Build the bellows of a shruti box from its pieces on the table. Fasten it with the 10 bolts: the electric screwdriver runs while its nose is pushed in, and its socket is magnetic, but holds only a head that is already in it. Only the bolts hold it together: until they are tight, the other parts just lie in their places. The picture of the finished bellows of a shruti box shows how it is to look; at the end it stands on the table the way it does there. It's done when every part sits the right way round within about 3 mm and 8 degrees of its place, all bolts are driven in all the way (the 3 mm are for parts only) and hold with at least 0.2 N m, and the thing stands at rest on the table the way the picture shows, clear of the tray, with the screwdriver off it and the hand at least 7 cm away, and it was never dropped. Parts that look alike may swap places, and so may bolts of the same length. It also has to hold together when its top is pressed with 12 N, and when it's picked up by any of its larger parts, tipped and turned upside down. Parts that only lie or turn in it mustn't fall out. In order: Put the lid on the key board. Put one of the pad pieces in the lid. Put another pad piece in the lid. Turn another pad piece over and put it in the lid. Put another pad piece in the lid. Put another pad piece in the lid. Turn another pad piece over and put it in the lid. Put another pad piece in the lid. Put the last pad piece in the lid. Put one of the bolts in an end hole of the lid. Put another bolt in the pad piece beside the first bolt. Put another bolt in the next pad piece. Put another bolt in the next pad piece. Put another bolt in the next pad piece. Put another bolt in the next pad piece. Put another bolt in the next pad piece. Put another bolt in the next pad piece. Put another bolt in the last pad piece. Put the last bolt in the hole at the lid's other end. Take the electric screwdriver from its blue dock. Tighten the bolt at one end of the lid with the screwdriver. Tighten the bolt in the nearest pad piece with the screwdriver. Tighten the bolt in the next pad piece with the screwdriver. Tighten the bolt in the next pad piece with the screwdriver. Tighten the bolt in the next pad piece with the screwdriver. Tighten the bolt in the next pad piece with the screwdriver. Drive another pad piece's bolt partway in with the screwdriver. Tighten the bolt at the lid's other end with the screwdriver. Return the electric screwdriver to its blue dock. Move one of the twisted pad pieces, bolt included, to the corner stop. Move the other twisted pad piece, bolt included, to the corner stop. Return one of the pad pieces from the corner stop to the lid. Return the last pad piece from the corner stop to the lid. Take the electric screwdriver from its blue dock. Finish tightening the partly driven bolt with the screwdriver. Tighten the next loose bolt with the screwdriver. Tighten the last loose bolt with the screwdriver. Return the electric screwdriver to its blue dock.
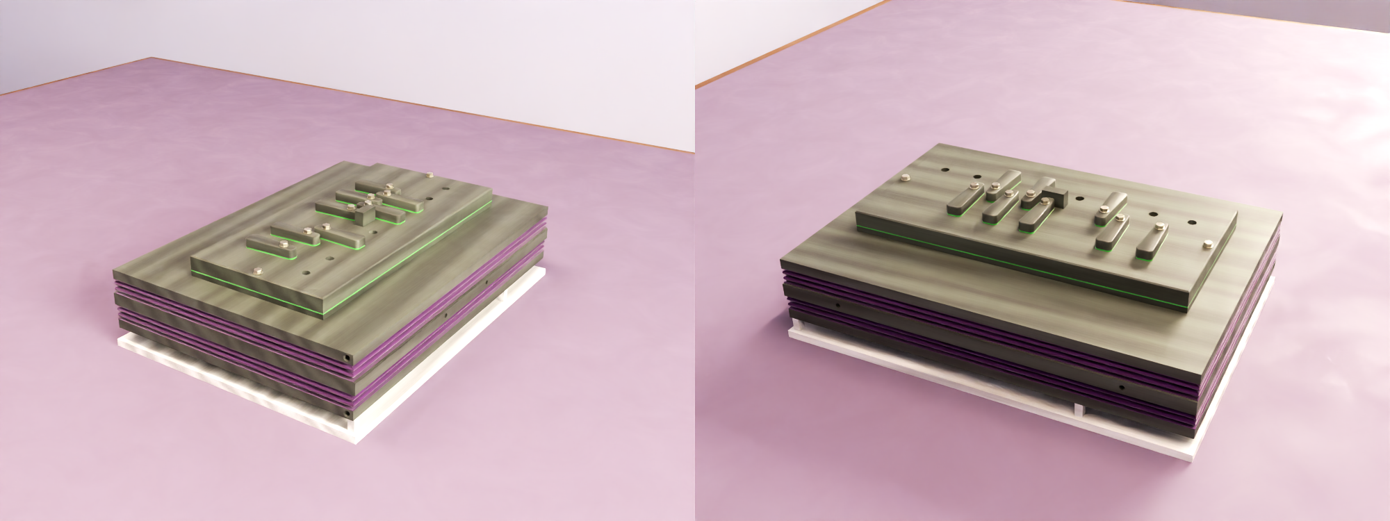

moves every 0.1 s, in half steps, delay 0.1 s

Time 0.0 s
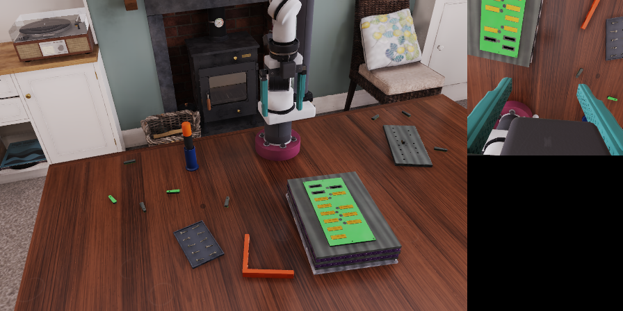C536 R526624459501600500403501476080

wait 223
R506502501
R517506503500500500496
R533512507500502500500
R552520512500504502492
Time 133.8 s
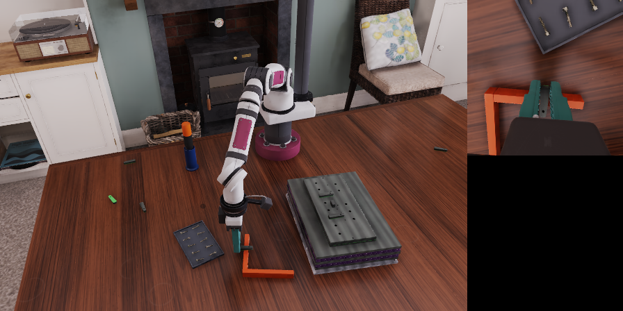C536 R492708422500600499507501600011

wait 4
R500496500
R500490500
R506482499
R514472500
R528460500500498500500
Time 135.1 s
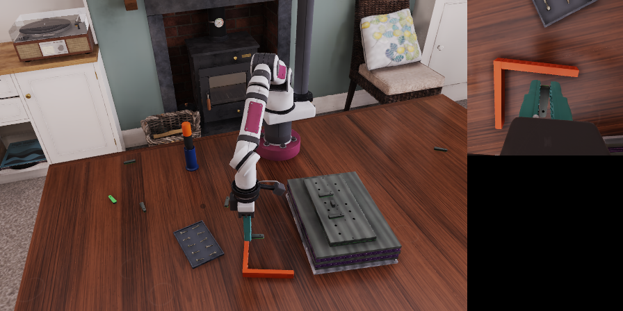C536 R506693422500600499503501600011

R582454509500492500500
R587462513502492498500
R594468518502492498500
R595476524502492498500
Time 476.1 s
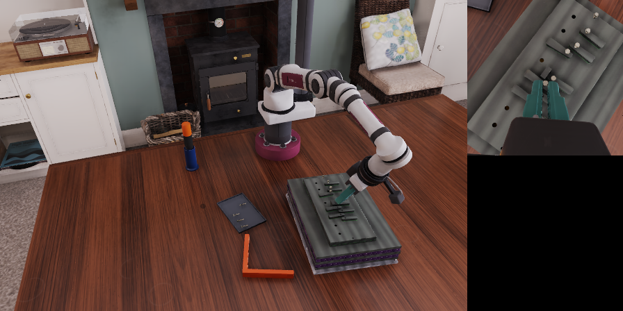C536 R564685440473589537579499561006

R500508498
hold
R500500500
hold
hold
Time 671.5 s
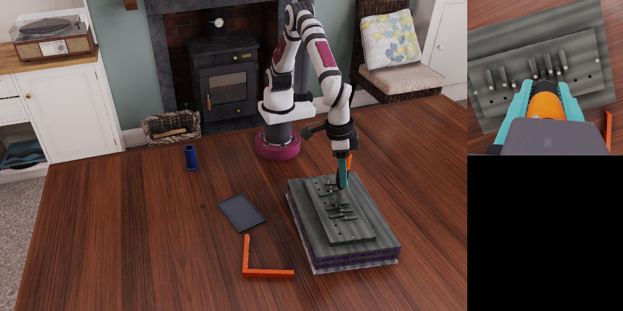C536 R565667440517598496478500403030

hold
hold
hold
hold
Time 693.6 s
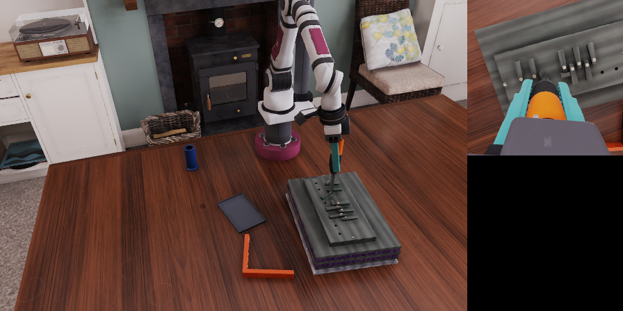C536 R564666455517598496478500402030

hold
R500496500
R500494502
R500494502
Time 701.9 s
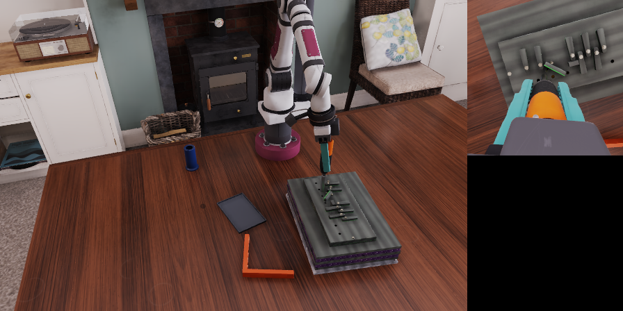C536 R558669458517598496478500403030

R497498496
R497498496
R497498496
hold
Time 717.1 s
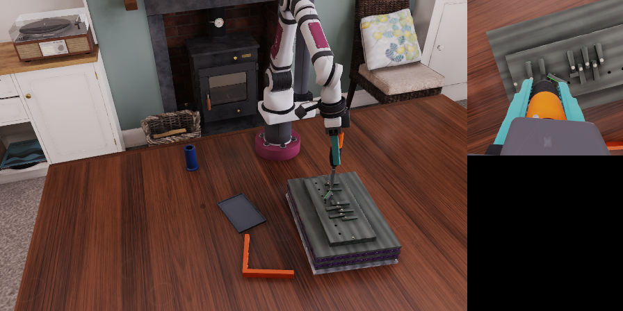C536 R564664459517598496478500403030

R500508500
R500506498
R500508498
R502506498
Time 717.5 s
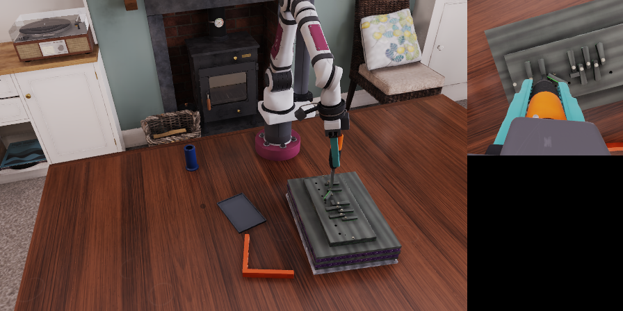C536 R564666459517598495478499403030

hold
R502502498
R502502498
R502502500
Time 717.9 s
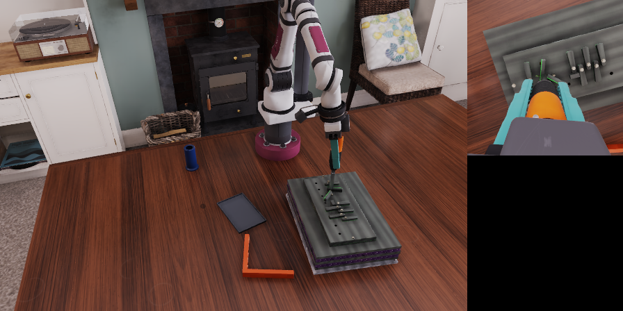C536 R565667459517598496478500403030

hold
R500500500
R498498500
R500496500
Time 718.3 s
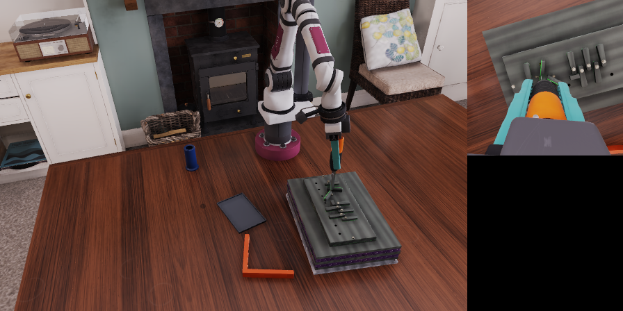C536 R565667459517598496478500403030

R500494500
R500494500
R498494500
hold
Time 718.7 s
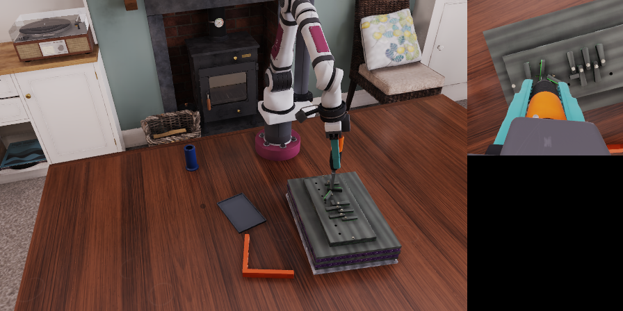C536 R565666459517598496478500403030

R500498500
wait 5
R500500500
R500502500
R500504500
R500504500
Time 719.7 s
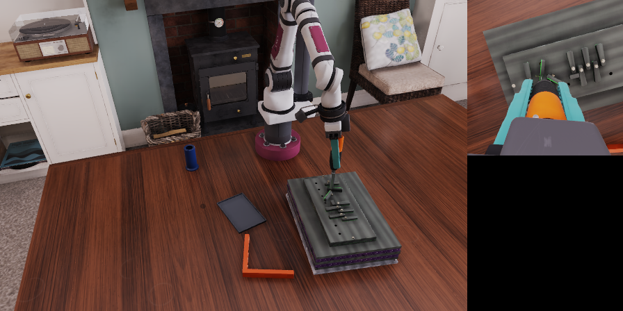C536 R565667459517598496478500403030

R500506498
R500506498
R500506500
R500508500
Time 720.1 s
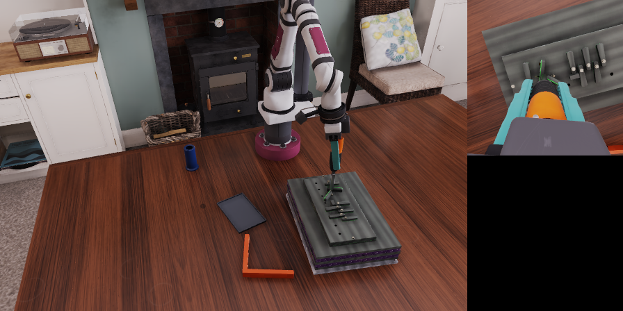C536 R565667459517598496478500403030

hold
hold
R500504502
hold
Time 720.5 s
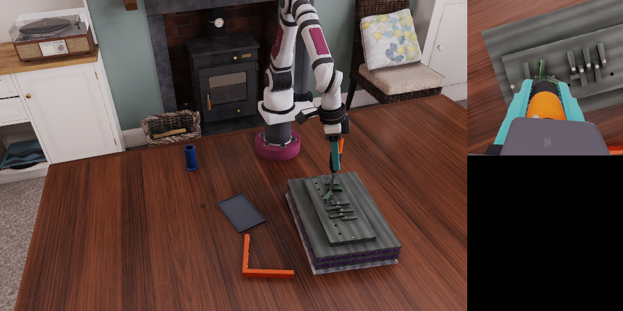C536 R565668459517598496478500403030

R502506500
R500506500
hold
hold
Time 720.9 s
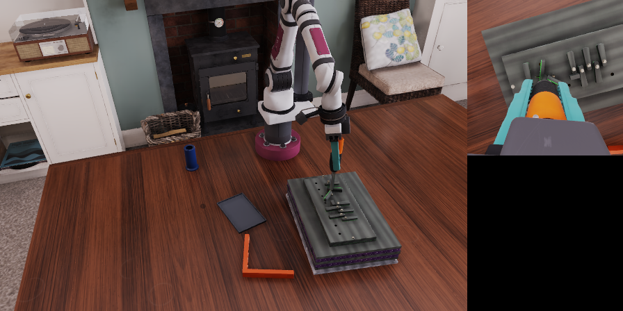C536 R565668459517598496478500403030

R500506500
hold
R500508500
hold
hold
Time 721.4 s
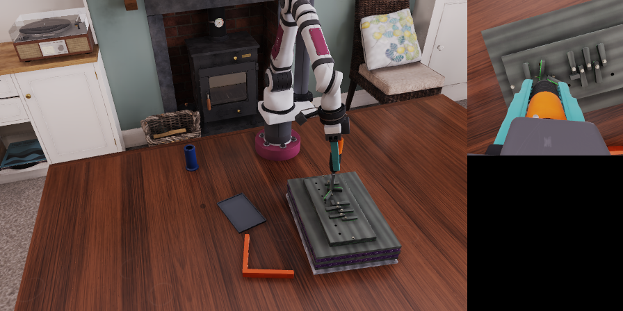C536 R565668459517598496478500403030

hold
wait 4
R500508500
hold
R500508502
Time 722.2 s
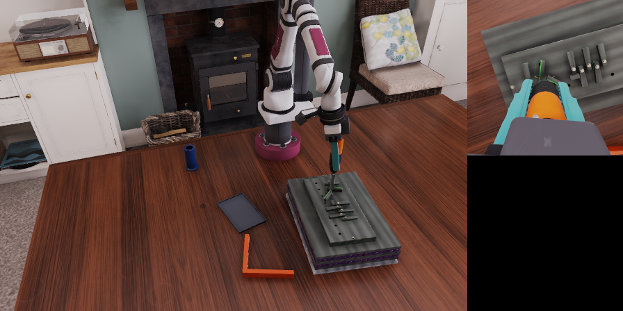C536 R565668458517598496478500403030

hold
hold
hold
hold
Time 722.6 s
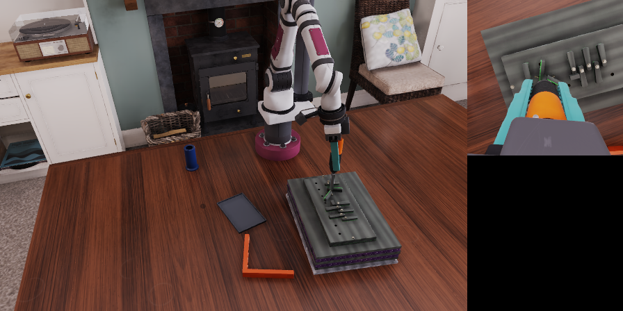C536 R565668459517598496478500403030

hold
hold
hold
R500510500
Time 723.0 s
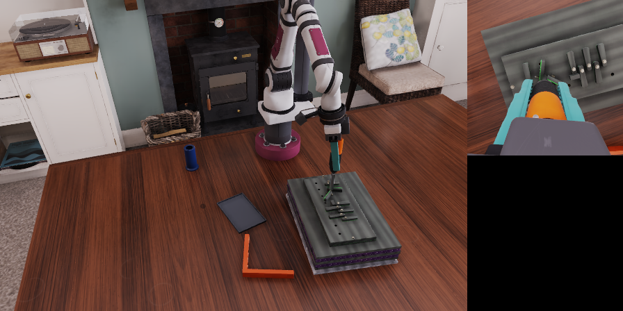C536 R565668459517598496478500403030

hold
R500510502
hold
hold
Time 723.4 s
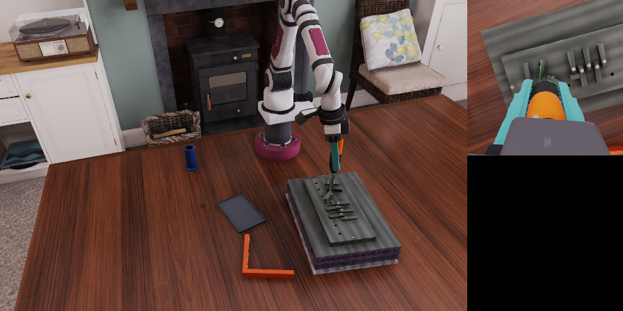C536 R565668459517598496478500403030

hold
R500512500
R502512500
hold
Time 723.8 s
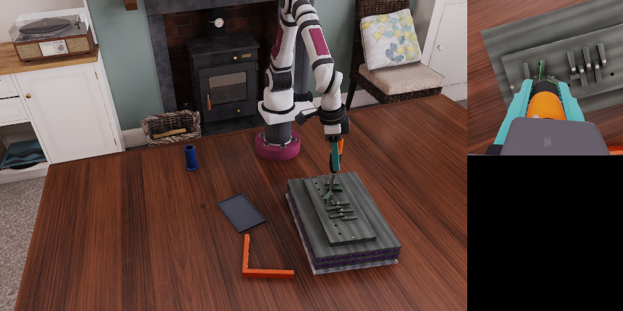C536 R565668458517598496478500403030

hold
hold
hold
R502514502
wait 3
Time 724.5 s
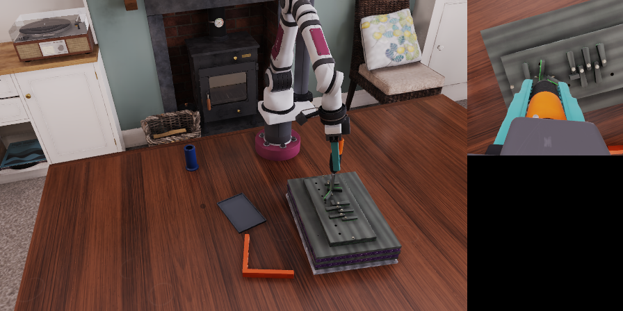C536 R565668458516599496478500403030

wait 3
R502512502
R502508502
R500502502
R500498502
R500498502
R500500500
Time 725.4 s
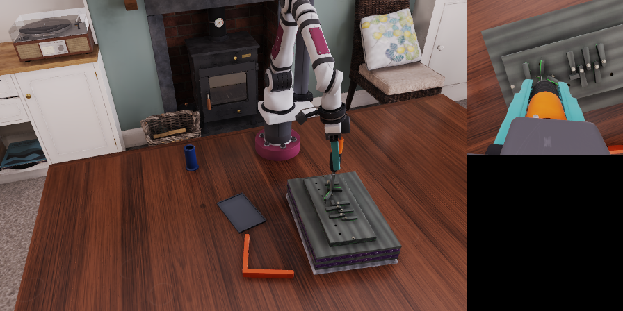C536 R565667459517598496478500403030

hold
hold
hold
hold
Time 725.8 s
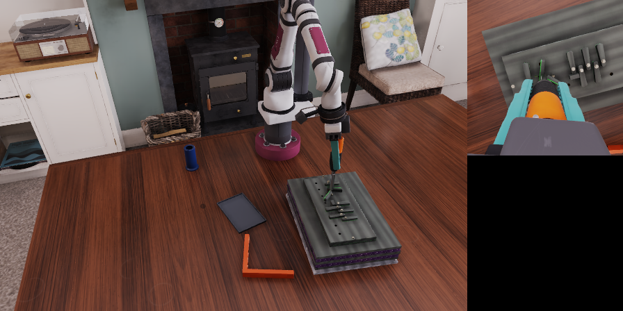C536 R565667459517598496478500403030

hold
R500502502
R500504502
R500506502
R500510502
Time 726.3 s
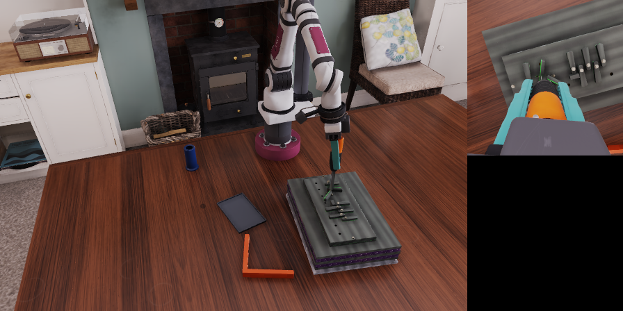C536 R565667459517598496478500403030

R500512502
R500512500
R500512500
hold
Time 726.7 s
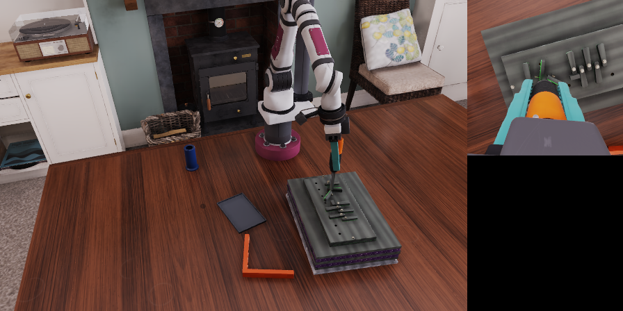C536 R565668459517598496478500403030

hold
hold
hold
R500512502
